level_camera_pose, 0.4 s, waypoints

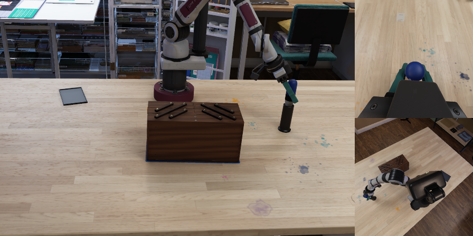R 452 670 1428, 58 82 -1, -1 0 -100, 35. Camera 808, 2 48 88, 100 -4 0
R613668607558582499499500400035

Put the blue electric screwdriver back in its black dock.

R613668607558582499499500400052
